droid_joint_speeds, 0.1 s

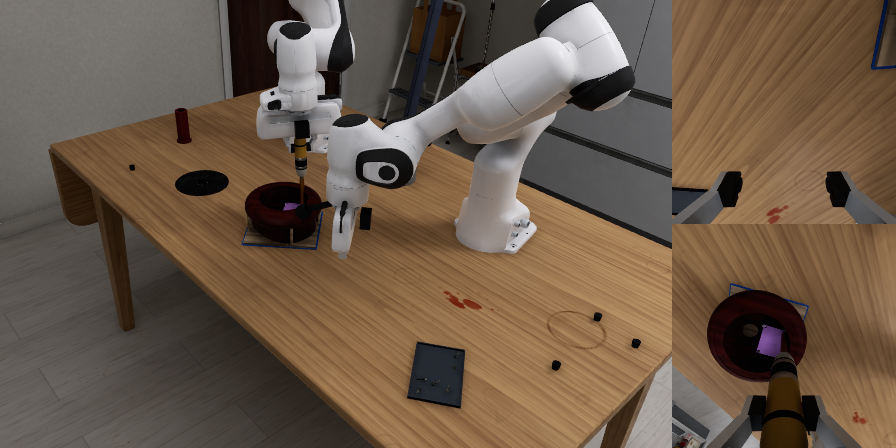R joints 25 2 23 134 2 46 -13, 388 19 223, -4 1 -100, -87 49 4, 30. L joints -78 44 81 148 -67 49 -172, 467 276 114, 0 0 -100, -76 -66 0, 71. Camera 1236 1090 859, -57 -63 -53, -75 66 3

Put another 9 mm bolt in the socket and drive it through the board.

[0.00, -0.01, 0.00, 0.01, 0.01, 0.00, 0.00, 1.00, 0.00, 0.00, 0.00, 0.00, 0.00, 0.00, 0.00, 0.12]
